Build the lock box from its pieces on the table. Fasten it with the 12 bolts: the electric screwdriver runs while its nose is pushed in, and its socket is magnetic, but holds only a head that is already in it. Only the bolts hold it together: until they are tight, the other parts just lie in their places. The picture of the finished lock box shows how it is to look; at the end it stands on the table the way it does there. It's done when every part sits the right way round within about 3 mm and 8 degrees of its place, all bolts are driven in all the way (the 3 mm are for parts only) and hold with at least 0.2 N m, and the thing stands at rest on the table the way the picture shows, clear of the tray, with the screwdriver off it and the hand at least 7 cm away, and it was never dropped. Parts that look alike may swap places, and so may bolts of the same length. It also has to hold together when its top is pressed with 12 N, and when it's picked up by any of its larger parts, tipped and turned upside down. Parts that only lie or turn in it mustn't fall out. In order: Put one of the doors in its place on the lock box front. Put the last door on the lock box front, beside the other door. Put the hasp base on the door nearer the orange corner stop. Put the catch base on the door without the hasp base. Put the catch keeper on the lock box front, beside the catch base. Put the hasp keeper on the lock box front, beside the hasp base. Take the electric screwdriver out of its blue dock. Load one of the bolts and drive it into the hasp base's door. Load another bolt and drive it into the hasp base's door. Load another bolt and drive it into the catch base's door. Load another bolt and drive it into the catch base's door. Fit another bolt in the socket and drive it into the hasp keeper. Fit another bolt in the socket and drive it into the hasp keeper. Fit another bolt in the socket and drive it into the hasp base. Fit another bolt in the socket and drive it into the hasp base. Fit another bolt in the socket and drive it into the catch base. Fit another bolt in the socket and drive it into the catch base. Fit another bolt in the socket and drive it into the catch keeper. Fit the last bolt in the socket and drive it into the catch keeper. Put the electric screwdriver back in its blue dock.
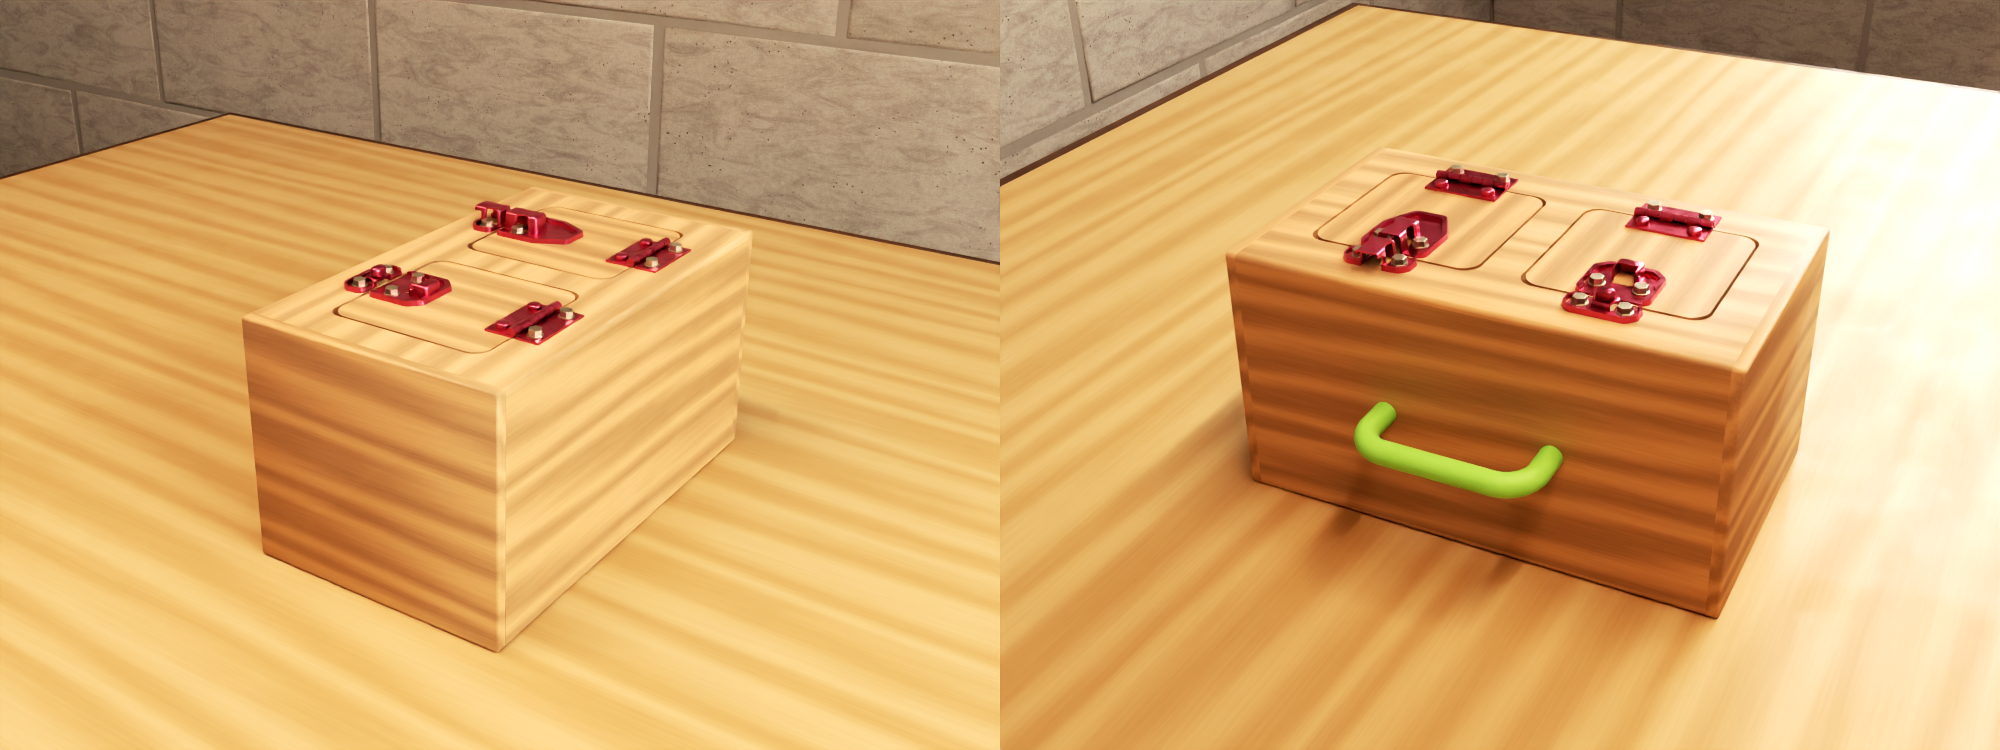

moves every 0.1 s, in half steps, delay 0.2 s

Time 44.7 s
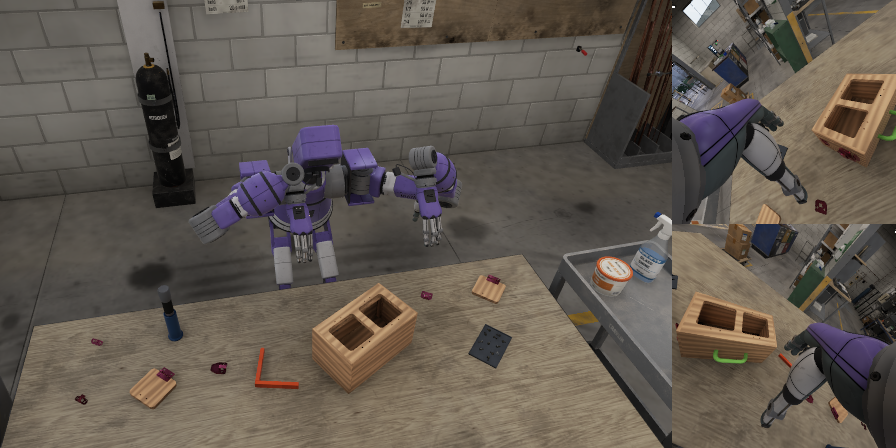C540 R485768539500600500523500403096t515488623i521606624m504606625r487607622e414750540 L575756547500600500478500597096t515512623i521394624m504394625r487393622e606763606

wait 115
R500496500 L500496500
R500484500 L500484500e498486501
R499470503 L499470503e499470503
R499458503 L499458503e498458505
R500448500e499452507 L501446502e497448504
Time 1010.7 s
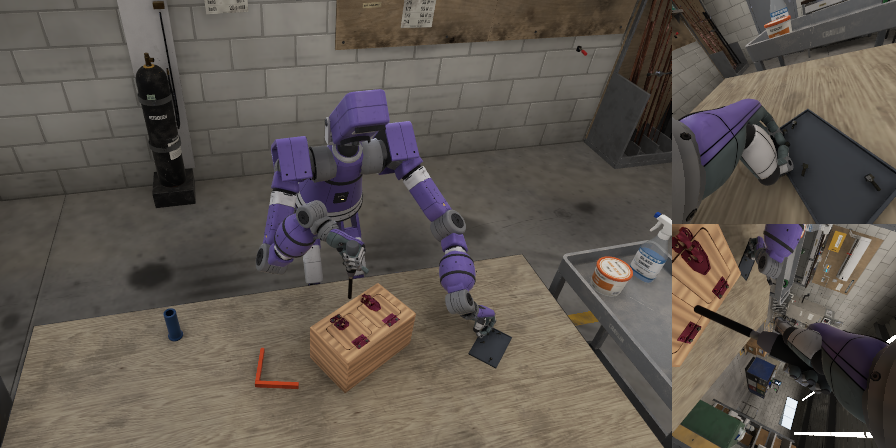C540 R521754493510532406599506512000t565596578i521530573m506527562r489524558e458795551 L639848520519596480423502436000t518461605i519445606m507455564r490458557e607785586

Lt499497499
Lt500497499i500502499
hold
hold
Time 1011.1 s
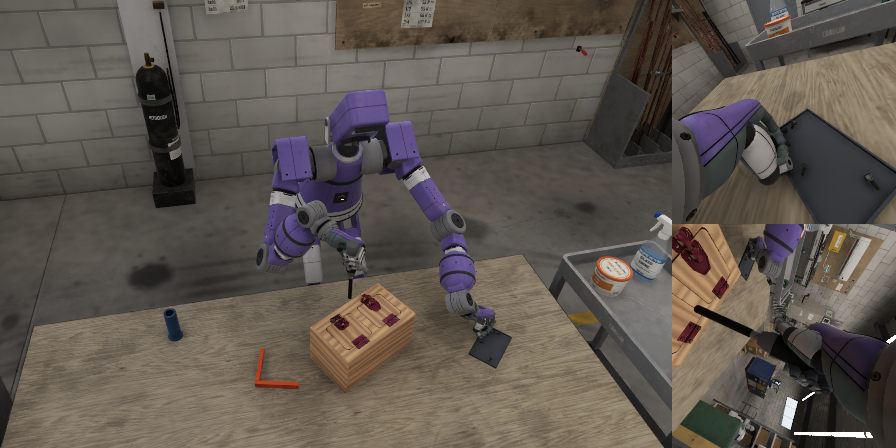C540 R521754493510532406599506512000t565596578i521530573m506527562r489524558e458795551 L639848520519596480423502436000t518461605i519445607m507455563r490458557e607785586

hold
hold
Li500503499
hold
hold
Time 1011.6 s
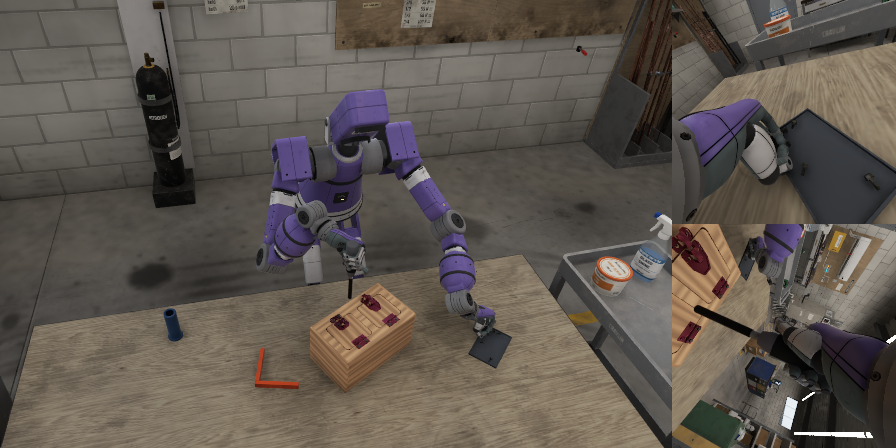C540 R521754493510532406599506512000t565596578i521530573m506527562r489524558e458795551 L639848520519596480423502436000t518461605i519445607m507455563r490458557e607785586

Lt500497499
hold
hold
Li501503498
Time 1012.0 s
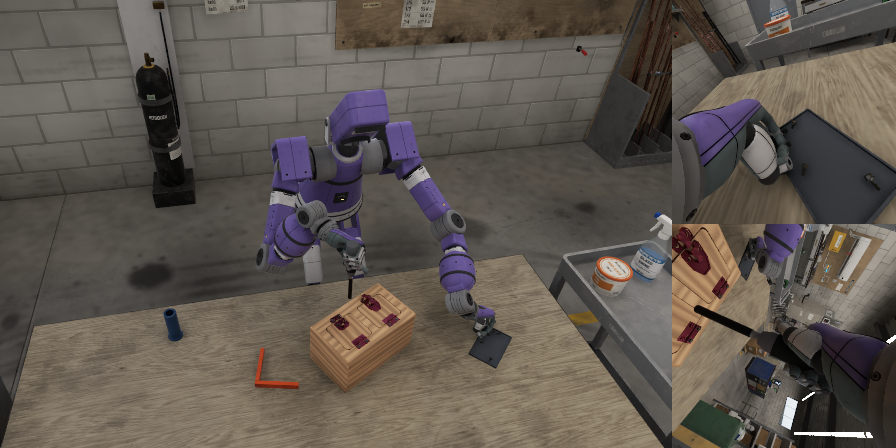C540 R521754493510532406599506512000t565596578i521530573m506527562r489524558e458795551 L639848520519596480423502436000t518461605i519446607m507455563r490458557e607785586

hold
hold
hold
hold
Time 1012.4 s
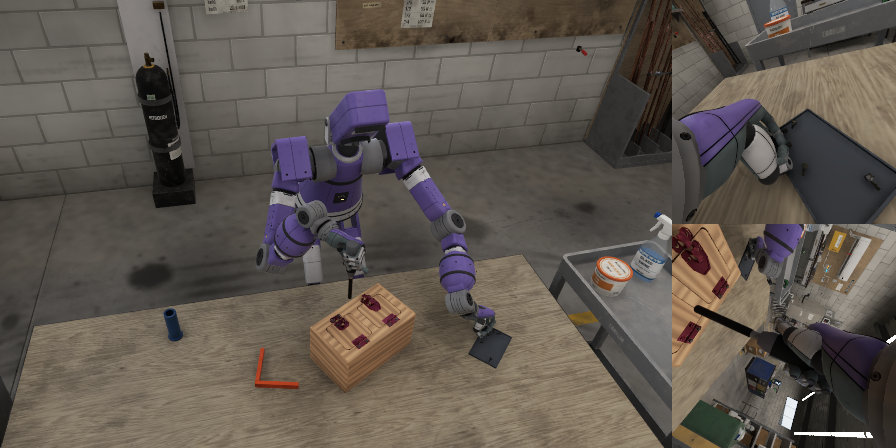C540 R521754493510532406599506512000t565596578i521530573m506527562r489524558e458795551 L639848520519596480423502436000t518460605i519446607m507455563r490458557e607785586

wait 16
Lt501497499
hold
hold
hold
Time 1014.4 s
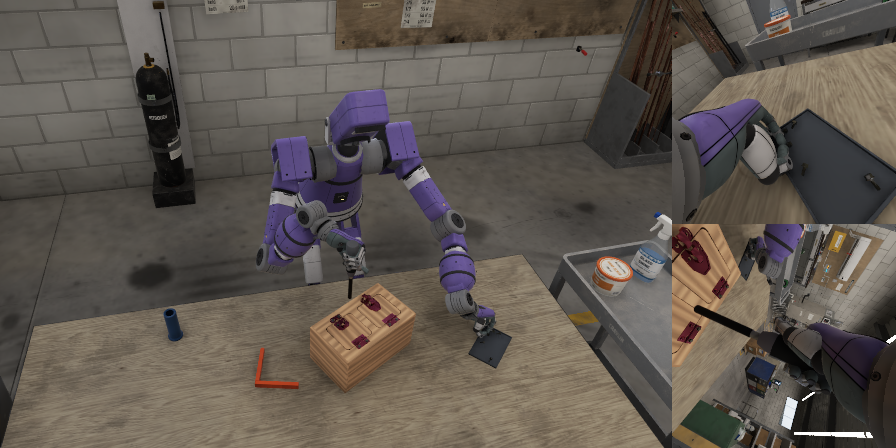C540 R521754493510532406599506512000t565596578i521530573m506527562r489524558e458795551 L639848520519596480423502436000t518460605i519446607m507455563r490458557e607785586

Lt500497499
hold
hold
L500496500
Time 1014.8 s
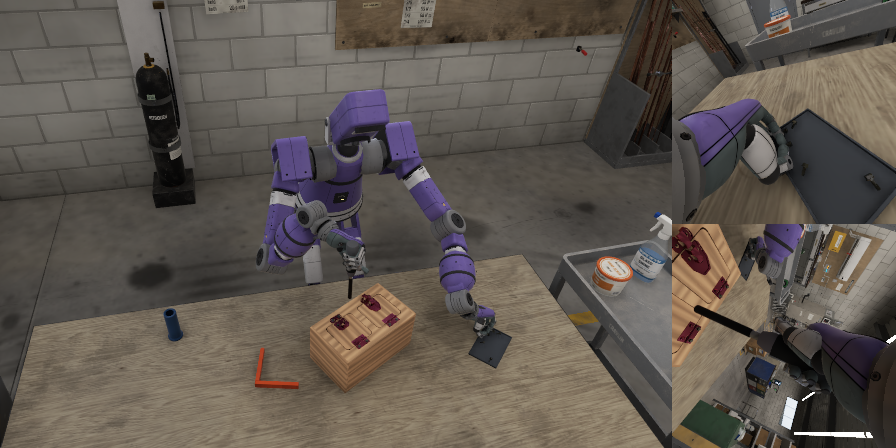C540 R521754493510532406599506512000t565596578i521530573m506527562r489524558e458795551 L639848520519596480423502436000t519460605i519446607m507455563r490458557e607785586

L500492500500502500500
L498486501500504500500
L495484504500510500500
L494486507500518500500
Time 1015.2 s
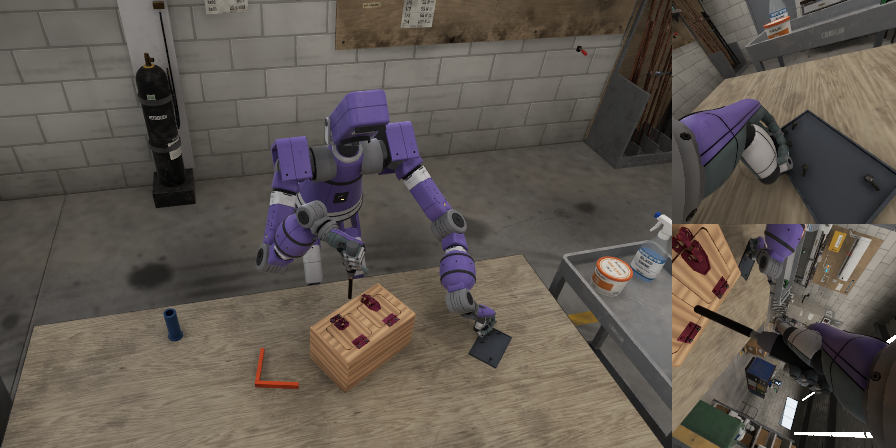C540 R521754493510532406599506512000t565596578i521530573m506527562r489524558e458795551 L639847520519596479422502437000t518460606i519446607m507455563r490458557e608785587

L495490509500520500500
hold
L500498500500504500500
hold
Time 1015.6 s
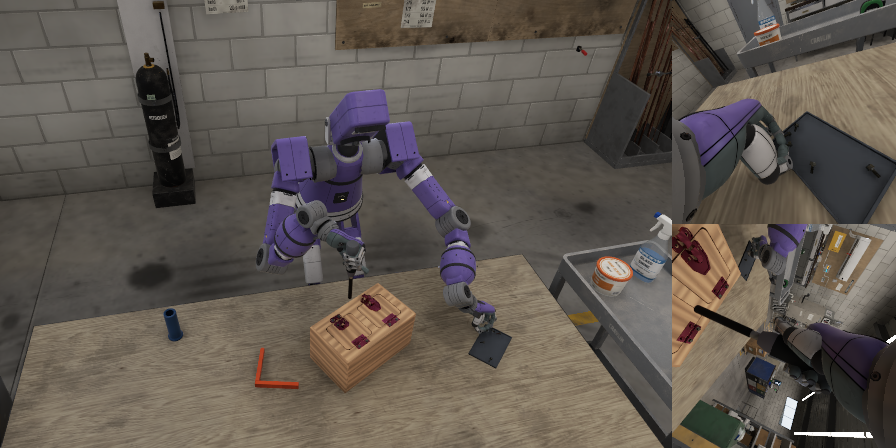C540 R521754493510532406599506512000t565596578i521530573m506527562r489524558e458795551 L638844521517596477416502446000t518460606i519446607m507455563r490458557e613786592

hold
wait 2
Le492510502
Le483522506
Le478530506
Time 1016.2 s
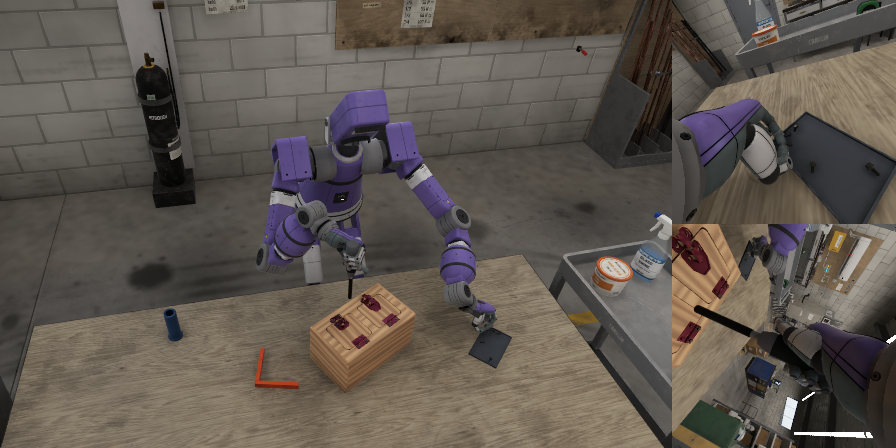C540 R521754493510532406599506512000t565596578i521530573m506527562r489524558e458795551 L638844521516596477416502446000t518460606i519446607m507455563r490458557e612786592

Le476530505
Le473530504
Le470528503
hold
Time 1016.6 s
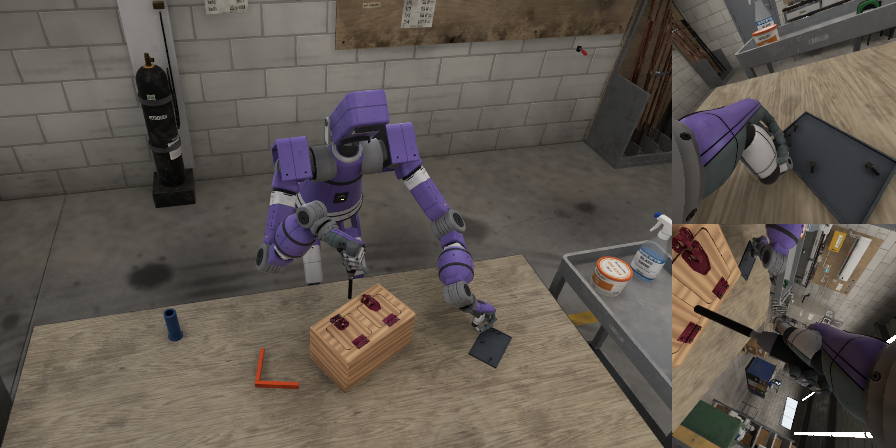C540 R521754493510532406599506512000t565596578i521530573m506527562r489524558e458795551 L638844521516596477416502446000t518460606i519446607m507455563r490458557e607792593

hold
hold
hold
hold
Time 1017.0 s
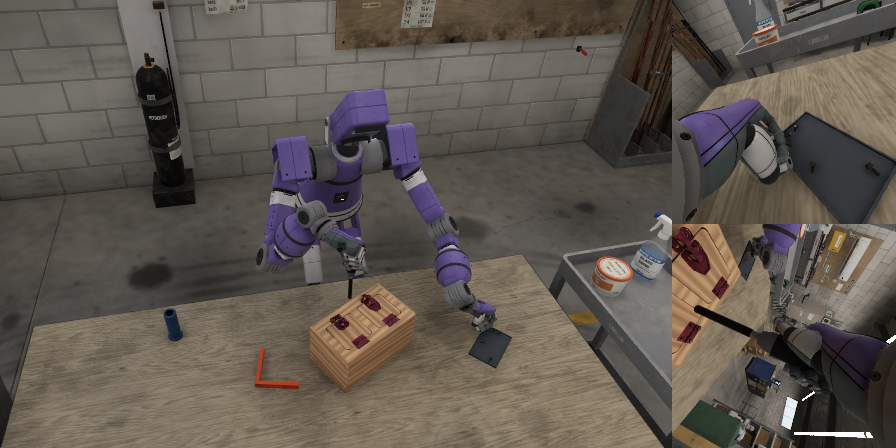C540 R521754493510532406599506512000t565596578i521530573m506527562r489524558e458795551 L638844521516596477416502446000t518460606i519446607m507455563r490458557e605795593

hold
hold
hold
Lt501497499
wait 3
R504498505503502501500
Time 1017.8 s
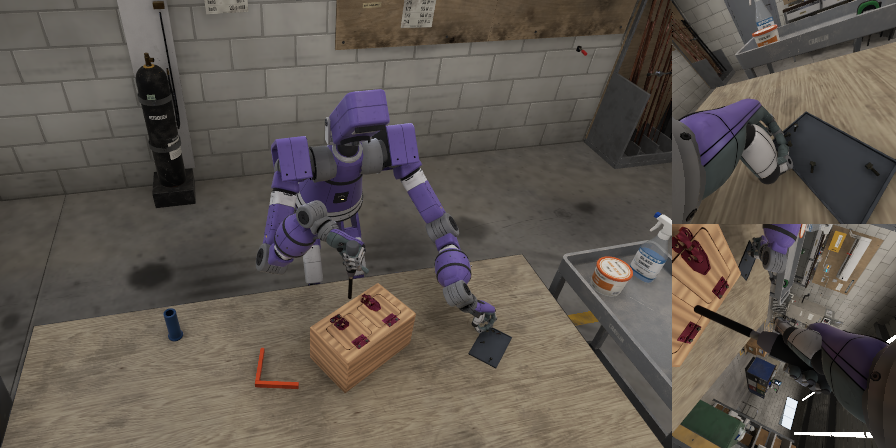C540 R521754493510532406599506512000t565596578i521530573m506527562r489524558e458795551 L638844521517596477416502446000t519460606i519446607m507455563r490458557e605794593

R509498509504504500500 L500498500
R519498518507508501500 L497498504500510500500
R530498526512514501500 L493498510500524500500
R541498536515520500500 L492500515500534500500
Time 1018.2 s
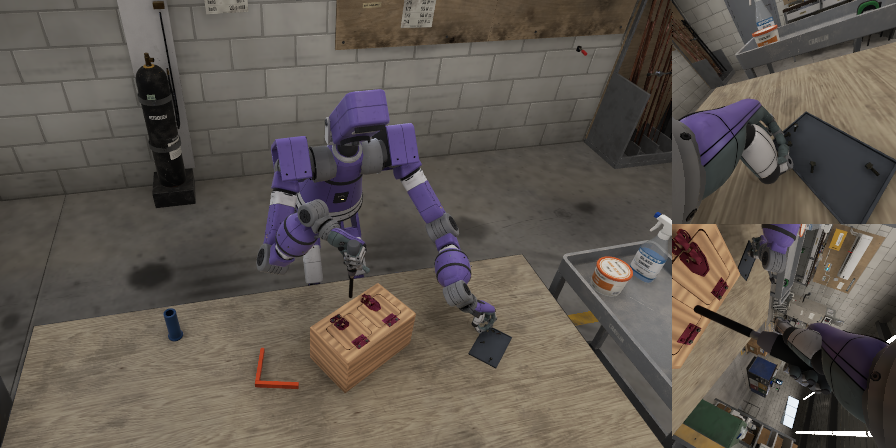C540 R522754494507534406599506510000t565596578i521530573m506527562r489524558e461794550 L638844521516596477415502447000t519460606i519446607m507455563r490458557e606795594

R550500545520526500500 L492500515500538500500
R551506549523528498500e563468475 L491502513500538500500
R551514547523528498500e545460473 L491502513500538500500
R545526541522528496500e534464478 L491502513500538500500
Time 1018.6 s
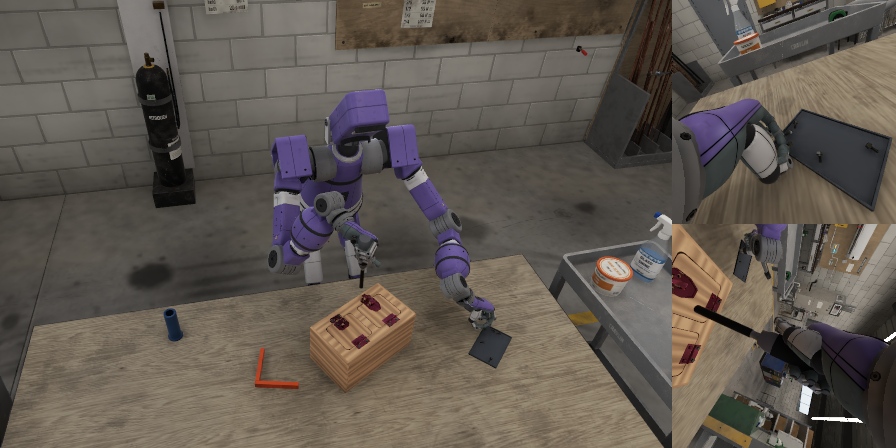C540 R531755503493545411600506495000t565596578i521530573m506527562r489524558e474790546 L635844523510596474405502470000t519460606i519446607m507455563r490458557e612797605

R541538536522530496500e530472484 L491502513500538500500
R541546536523530493500e529478491 L492502515500538500500
R538550535523528492500e526484494 L493500514501538502500
R538552533522528490500e526488494 L492500512501538502500
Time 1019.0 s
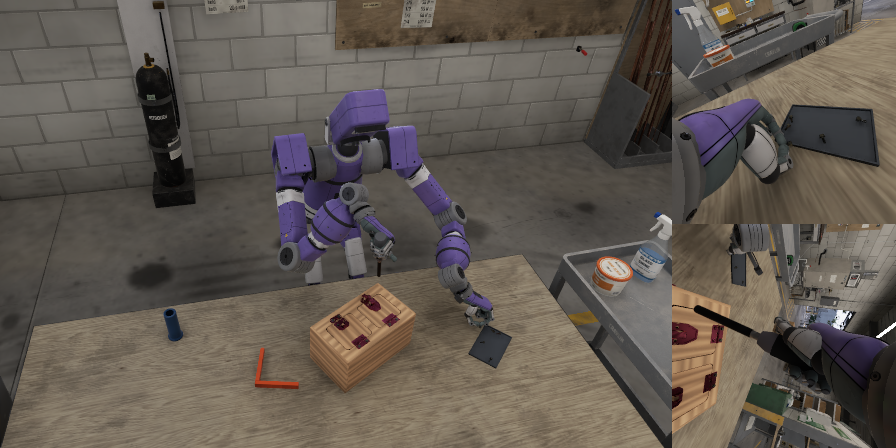C540 R540762512476559423596506474000t565596578i521530573m506527562r489524558e481783543 L633845526503596473400503498000t519460606i519446607m507455563r490458557e618795615

R539552532522528490500e511458477 L491500513498538501500
R538552533522528490500e502434466 L491502513498538501500
R534552530521528488500e508440474 L492500512500536500500
R537554531520528486500e521462488 L491502513500538500500
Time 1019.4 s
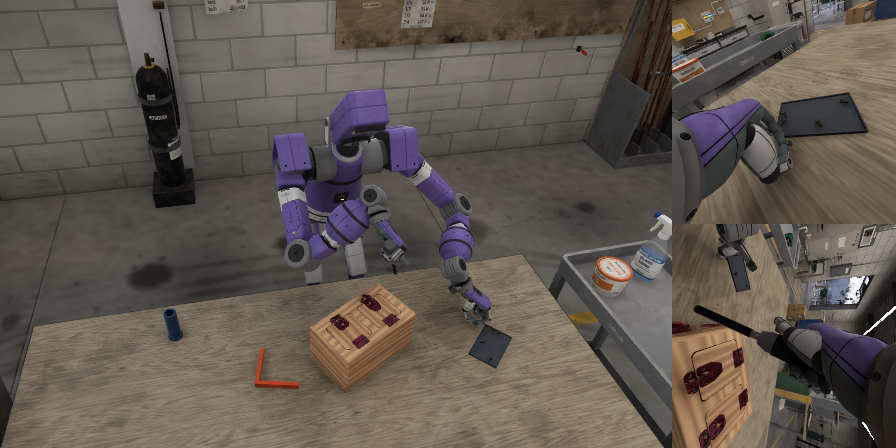C540 R548774519465571439589505455000t565596578i521530573m506527562r489524558e484775538 L631845529495596473404503526000t519460606i519446607m507455563r490458557e624791624

R537552531519528484500e528478498 L491502513500538500500
R537554531518528483500e529494506 L492502512500538500500
R536554530517528483500e532508512 L492500511500538500500
R531554530517528483500e527514512 L490500511499536503500
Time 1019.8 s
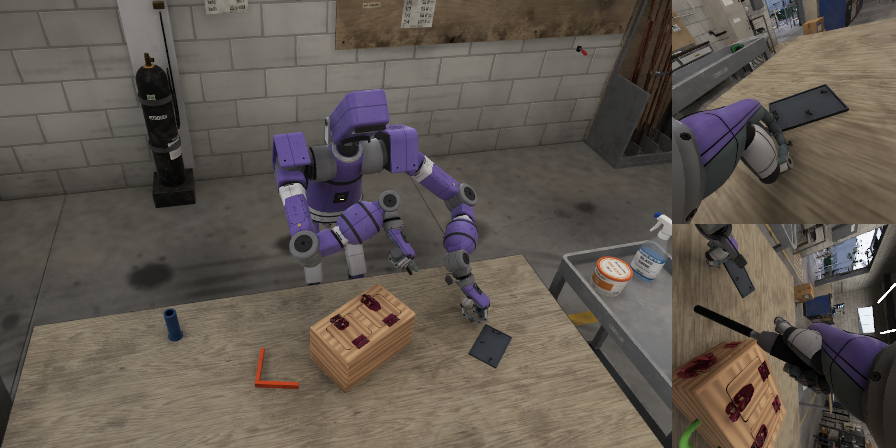C540 R555786527461582457578504437000t565596578i521530573m506527562r489524558e490769538 L628845532488596476415503553000t519460606i519446607m507455563r490458557e629785631

R528558527516530482500e520510510 L491500513499538503500
R526560523513528481500e515506508 L492500512500538500500
R525564519512528479500e510506507 L492500511500538500500
R522566519512528479500e507508506 L490502511500536500500
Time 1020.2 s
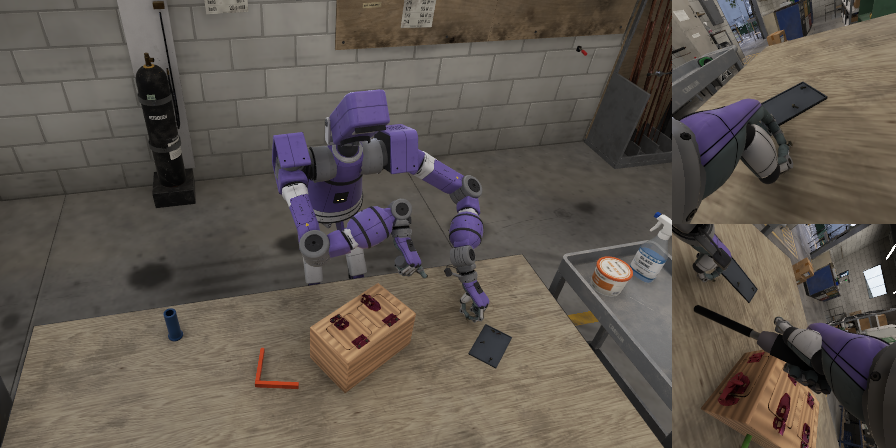C540 R562799534464590475563503422000t565596578i521530573m506527562r489524558e495771540 L626845535481596480433503574000t519460606i519446607m507455563r490458557e632779635

R517566518510530480500e506514508 L492500512500538500500
R517566517508530479500 L491500513500538500500
R517566517508528479500 L490500511501538502500
R517568518507528477500e501548526 L490502511501538502500
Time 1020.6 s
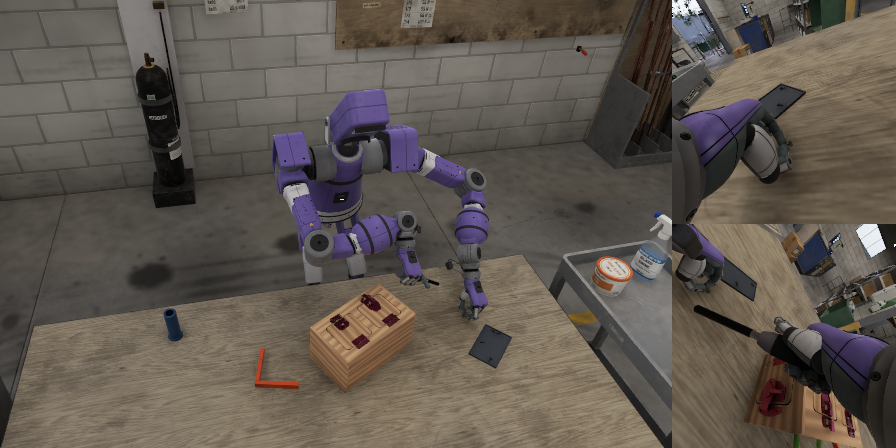C540 R567814538474596489544502410000t565596578i521530573m506527562r489524558e497775542 L624846537477596486457503590000t519460606i519446607m507455563r490458557e635773636

R517570517505528478500 L490502511500538500500
R517568517503528479500 L491502513500536500500
R517566518502528477500 L492502512500536500500
R515564517501526478500 L492504511498532501500
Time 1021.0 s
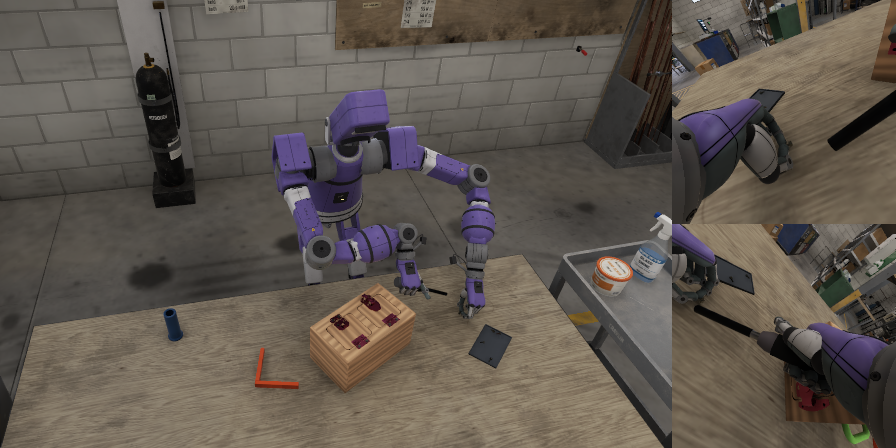C540 R571830542488599498524501403000t565596578i521530573m506527562r489524558e497786549 L621846540474596494484502599000t519460606i519446607m507455563r490458557e637769635

R511560515500524480500e501534530 L492506506498524501500
R508550512500518485500 L493510503500516500500
R507542510499514489500 L496512502500510500500
R503532507499508494500 L498510501
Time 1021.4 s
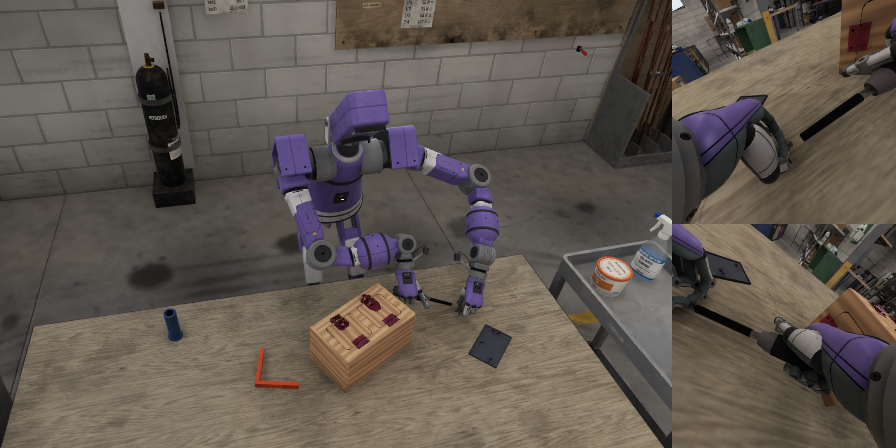C540 R575844545503600500505500400000t565596578i521530573m506527562r489524558e498794556 L620847542473596498504503600000t519460606i519446607m507455563r490458557e636770633

R502520504500504496500 L501508502
R501512502
R500506500 L498502501
Lt499497499
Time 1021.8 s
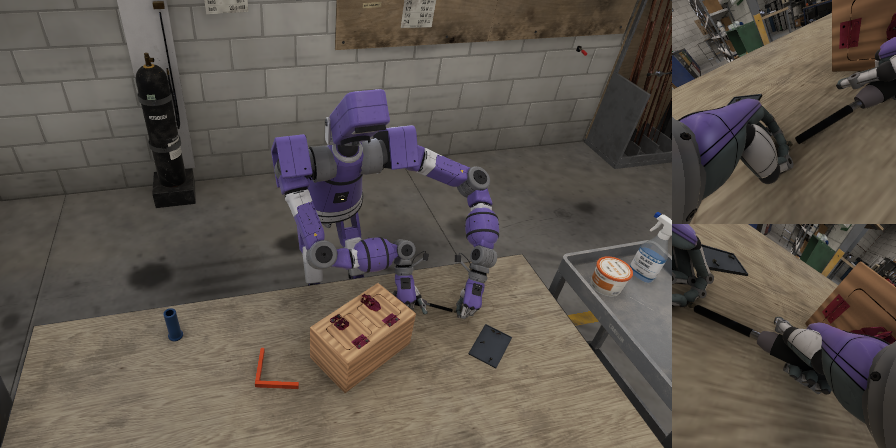C540 R576850547507600500499500400000t565596578i521530573m506527562r489524558e498797559 L620849542473596499507503600000t519460606i519446607m507455563r490458557e636771633

hold
hold
hold
hold
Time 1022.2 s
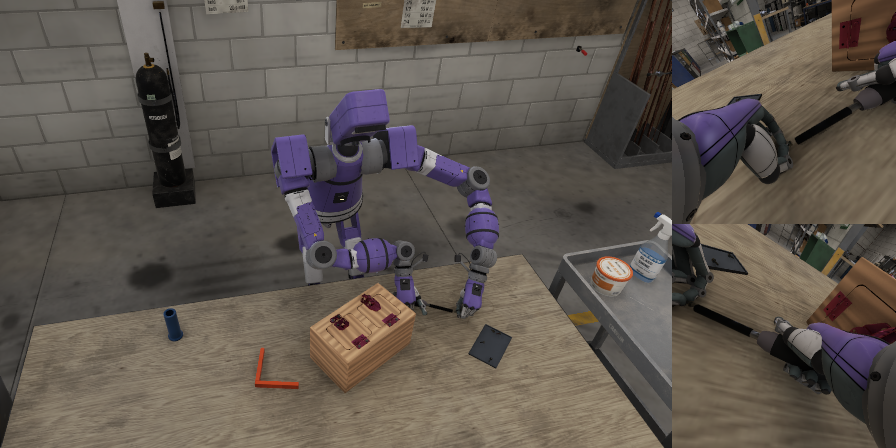C540 R576851547508600500499500400000t565596578i521530573m506527562r489524558e498797559 L619849542473596499507503600000t519460606i519446607m507455563r490458557e636771633

Lt500497499
hold
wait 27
Ri500502498m499502500r500502501 L500504500t500499499i500502499
R504500500i500502497m499502499r500502500 Lt500501500i500501500
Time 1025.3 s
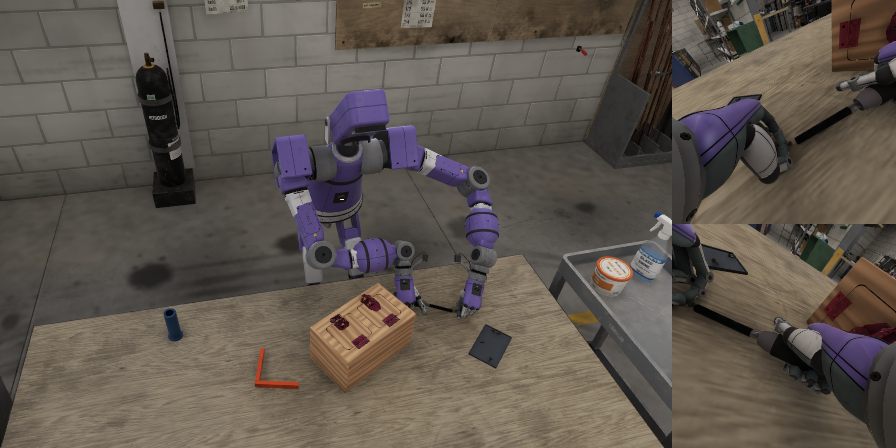C540 R576851547508600500499500400000t565596578i521530573m506527562r489524558e498797559 L619849542473596499507503600000t519460606i519446607m507455563r490458557e636771633

R506500499i500501496m499503498r500503499 Li500499500
R506498499i501501495
R506498499498500501500i501500494m500503496r500502495
R506498499i501499493r500502491 Li500499500
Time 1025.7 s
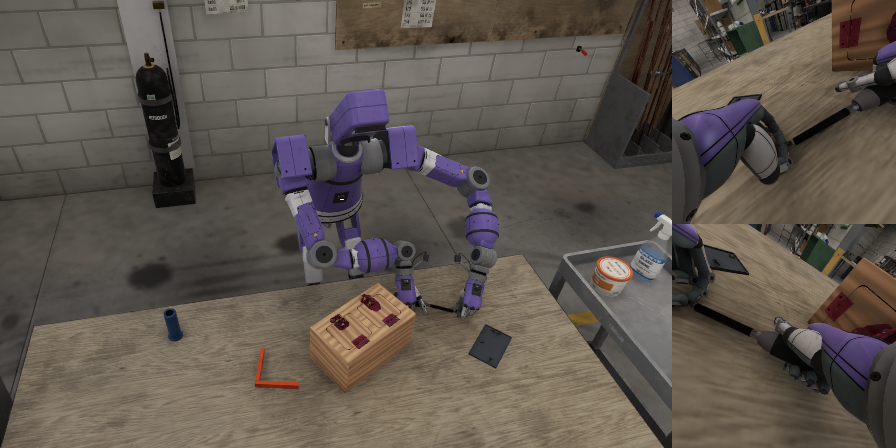C540 R577851547508600500500500400000t565596578i521531574m505528563r488525560e498797559 L620849542473596499507503600000t519460605i519445607m507455563r490458557e636771633

R506498499 Lt500501501
hold
R504500500i500500494 Lt500502501
R506500499
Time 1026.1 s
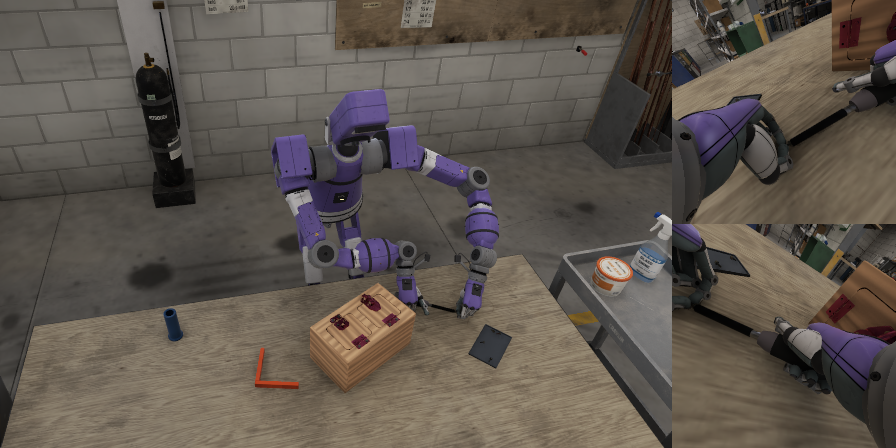C540 R578851547508600499499499400000t565596578i521530573m506527561r489524557e500797560 L620849542473596499507503600000t519460605i519444607m507455563r490458557e636771633

R508500498 Lt499497501i500504501m500501511r500502509
R507500497
Lt499498499i500502499
R510498502 Lm499500501r500500501
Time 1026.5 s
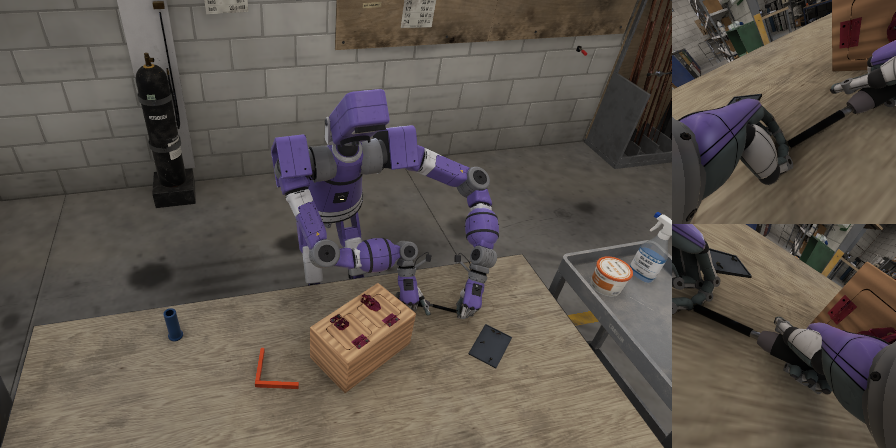C540 R579851546508600499499499400000t565596578i521530572m506527561r489524557e501796560 L620849542473596499507503600000t518460606i519446608m507457571r490460563e636771633

R512498501 Lt500496498i500504497
R513500499 Lm500500498r500500498
R513500499 Li501505499
R514498502 Lm500500498
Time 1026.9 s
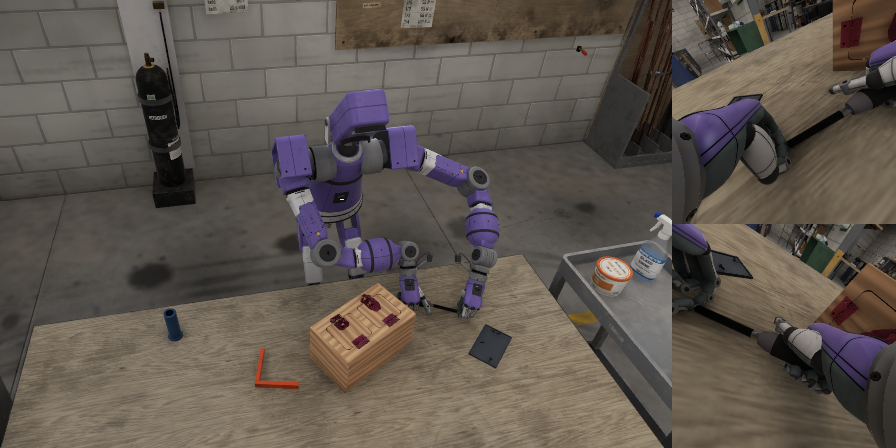C540 R580851546508600499499499400000t565596578i521530572m506527561r488524557e502796561 L620849542473596499507503600000t517459605i519445607m506457572r490460564e636771633

R515498504
R510498502 Lt503496499
R504498500 Lt501498500i500502499
R500498500 Lt499500500i500500499m500500501
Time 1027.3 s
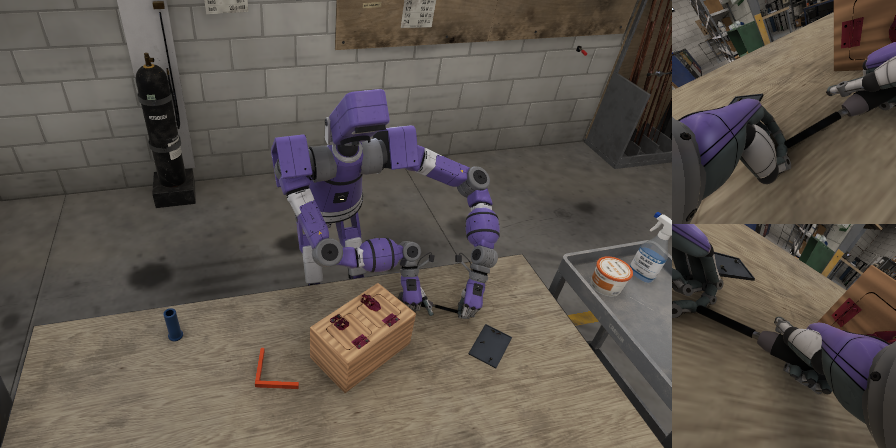C540 R581851546508600499499499400000t564596578i521530573m506527561r488524557e503796561 L620849542473596499507503600000t517459605i519445608m506457571r490460563e636771633

R496498500 Lt499501500i500499500
R490498502 Lt500502500i500499500
R484498503 Lt500503500i500498500
R481498502 Lt500504500i500497500
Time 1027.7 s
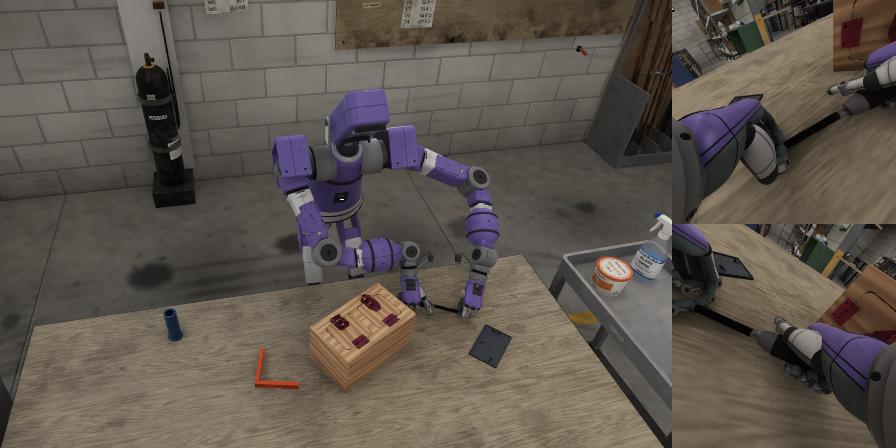C540 R580851546508600499499499400000t565596578i521530573m506527561r489524557e502796561 L620849542473596499507503600000t516460605i519444608m506457572r490460563e636771633

R480496500 Lt500505500i500496500
R480496500 Lt500504501i499496501
R487496501 Lt500504502i499496501
hold
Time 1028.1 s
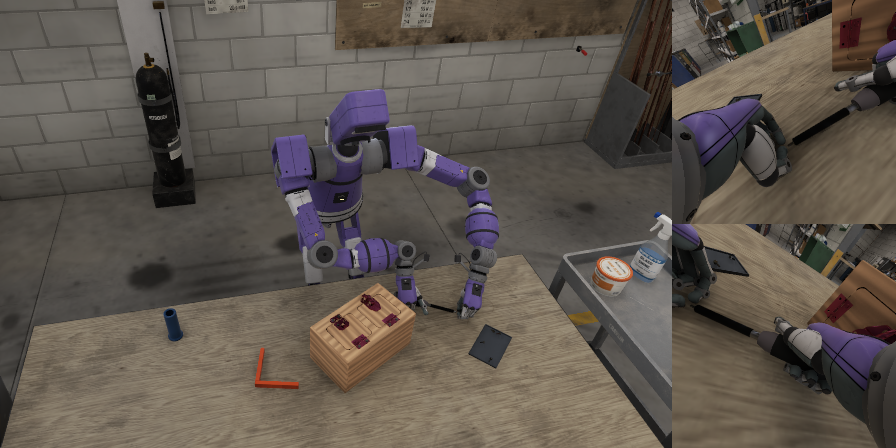C540 R576850547508600499500499400000t565596578i521530573m506527561r489524557e498797560 L620849542473596499507503600000t516463604i519442607m506457572r490460563e636771633

hold
hold
hold
hold
Li500500501
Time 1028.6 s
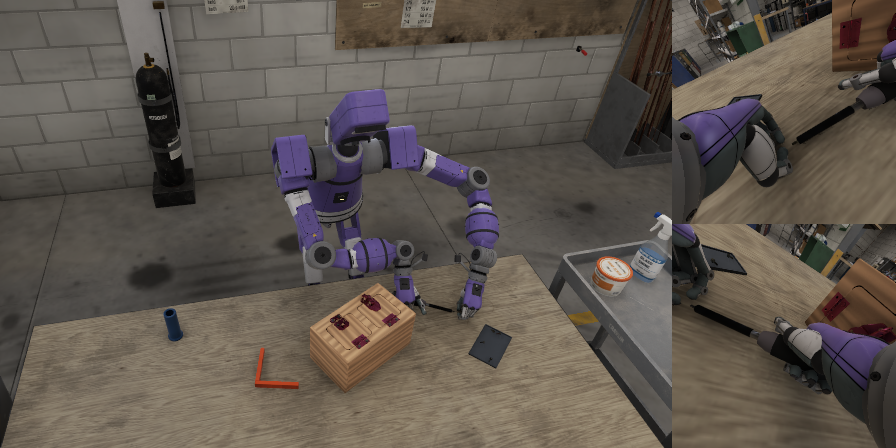C540 R575850547507600499500499400000t565596578i521530573m506527561r489524557e497797559 L620849542473596499507503600001t516464605i518440608m506457572r490460563e636771633

hold
hold
Lt499502502i500500501
hold
hold
Li500501500
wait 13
Lt499501502
hold
Li500500499
hold
hold
Lt499502501
hold
hold
hold
Li500500501
hold
hold
hold
Lt499502502
hold
hold
Lt499503501
hold
hold
hold
Lt499502502
hold
hold
hold
hold
R500498500 Lt499506502i499497500r500500501
R496494500 L499500503t500507502m500500502r500500502
R491488500500498500500 L501496502t500508502
R488478497500494504500 L504486498502502499500t501506502
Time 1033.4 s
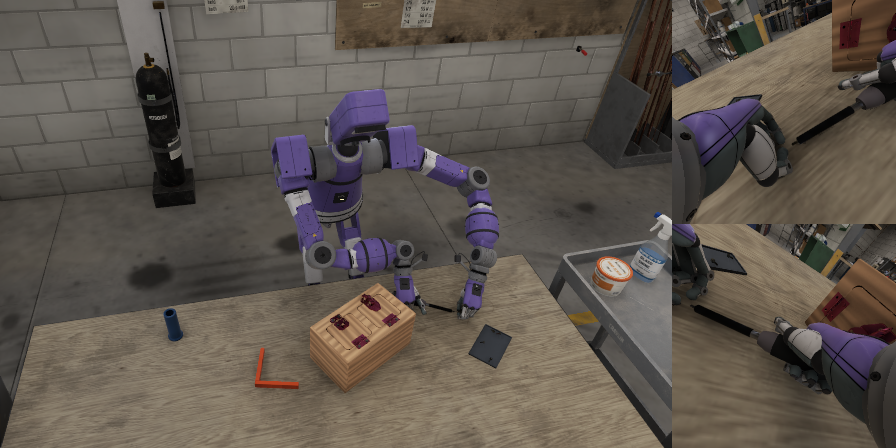C540 R575850547507600499500499400000t565596578i521530573m506527561r489524557e497798559 L619849542473596499507503600002t516465605i518439608m506457572r490460564e636771633

R485468496501490506500 L510476493501504497500m500500501r500500501
R483454492501484511500 L521466484498506496500t501498500
R484442490500478515500 L530460475499508494500t501497499
R488434488499474518500e498458461 L541454465500512491500
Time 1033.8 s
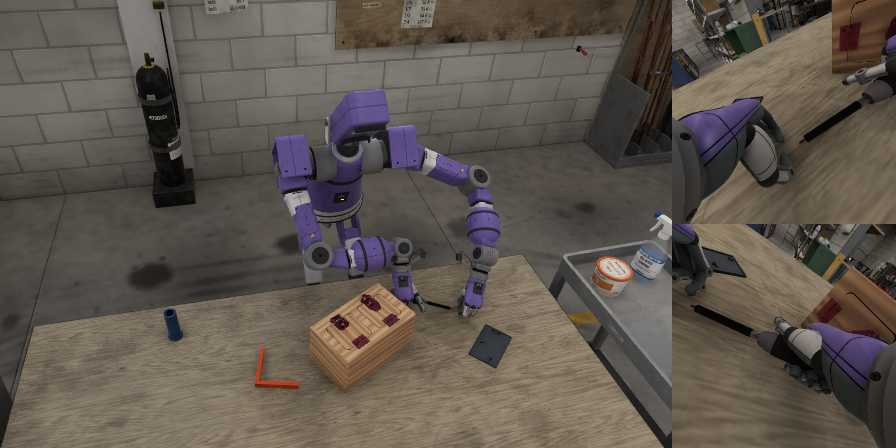C540 R572845546504600500505499400000t565596578i521530573m506527561r489524557e494795555 L621845541474597500509502600010t517472608i518438608m506457574r490460566e637769632

R489428485499470521500 L554450455499514489500
R489426485497468521500 L560448450499516487500
R489426485495470522500 L562448449498516486500
R489426485494470520500 L563446451498518486500
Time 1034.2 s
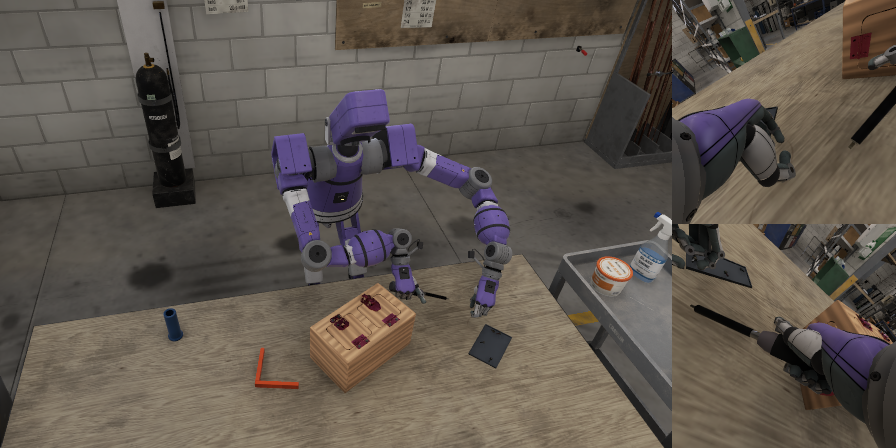C540 R569831543490599497526500403000t565596578i521530573m506527561r489524557e494786547 L631835533481598502518502598007t517469607i518438608m506457574r490460566e636769624

R490428487494468520500e501446469 L562448453498518486500
R489428485493470519500 L562450453498516486500
R489426485491470519500e499428470 L559454455498514486500
R490428487491470518500e497408466 L548462462499512487500
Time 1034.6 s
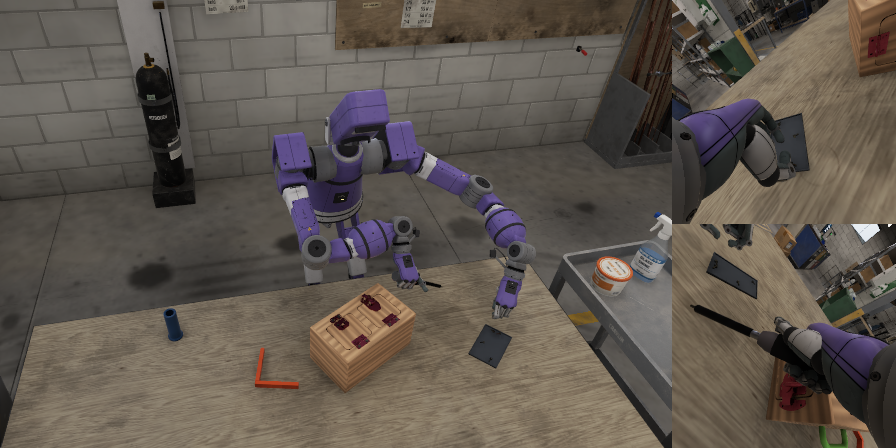C540 R565815540476596488548501412000t565596578i521530573m506527561r489524557e494775541 L646824523491600502532501595007t517469607i518438608m506457574r490460566e633768609

R490428487489470518500e494396468 L539470471498510490500
R487426486488470517500e490394474 L528480480498508492500
R488424488487468515500e485406483 L518486487
R486428489487468515500 L508494494500502496500
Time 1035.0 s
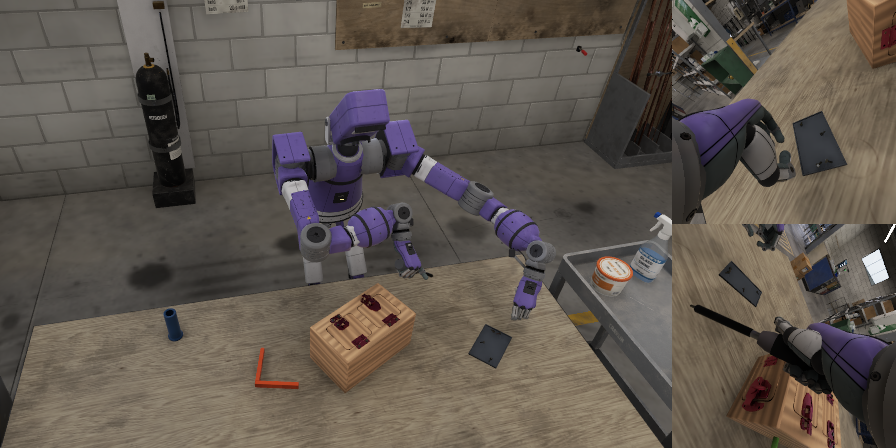C540 R563799536467591473567502426000t565596578i521530572m506527561r489524557e493753534 L656816515498600500540500592007t517469607i518438608m506457574r490460566e627761594

R483430483487470515500
R477442480486470513500
R469446472484470512500
R462460465483470510500
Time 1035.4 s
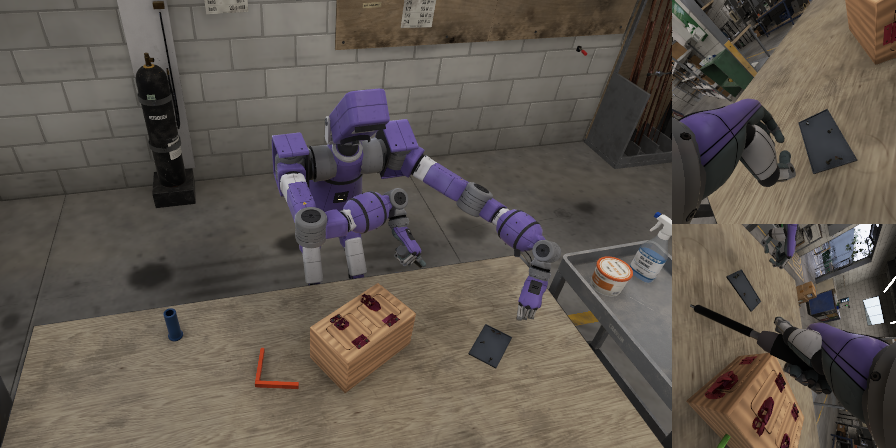C540 R559784532466583456582504443000t565596578i521530572m506527561r489524557e487741532 L657815514501600500542499591007t517469607i518438608m506457574r490460566e626760592

R457466456483470510500e422468494
R454472453483470510500e414482496 Le504502505
R453472451482468508500
R450476455481468507500
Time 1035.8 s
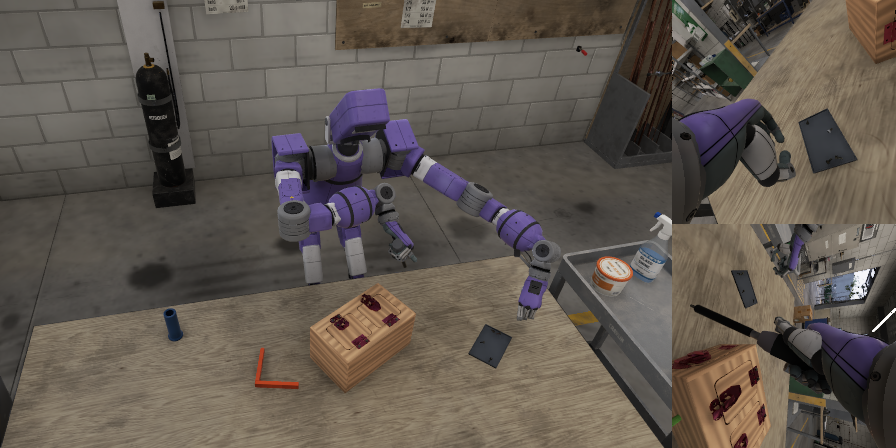C540 R551775523472573438593505463000t565596578i521530572m506527561r489524557e471734531 L657814514501600500542500591007t517469607i518438608m506457574r490460566e626759592

R451468452479470503500 L502494499498500501500
R449478451480470505500
R448478449479468503500
R448480449480468500500
